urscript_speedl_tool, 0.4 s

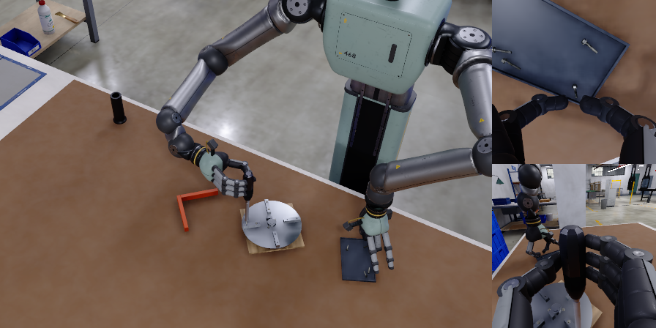R 29 1258 1108, 81 3 -58, -58 -3 -82, 23, tips 0 -21 145, 23 19 146, 0 19 146, -23 19 147. L 396 1452 1047, 2 100 -3, -29 3 96, 12, tips 0 16 129, 23 -103 129, 0 -14 130, -23 -102 129. Base. Camera 1477, 2 73 68, 100 -2 0

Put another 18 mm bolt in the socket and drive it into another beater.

speedl(in_tool([-0.021, 0.001, 0.001, 0.00, 0.00, 0.00]), a=5) # right
rq_move(240) # right
set_thumb([0.000, 0.000, 0.000]) # right
set_index([0.000, 0.000, 0.000]) # right
set_middle([0.000, 0.000, 0.000]) # right
set_ring([0.000, 0.000, 0.000]) # right
speedl(in_tool([0.000, 0.000, 0.000, 0.00, 0.00, 0.00]), a=5) # left
rq_move(230) # left
set_thumb([0.000, 0.000, 0.000]) # left
set_index([0.000, 0.000, 0.000]) # left
set_middle([0.000, 0.000, 0.000]) # left
set_ring([0.000, 0.000, 0.000]) # left
set_base([0.000, 0.000, 0.000])
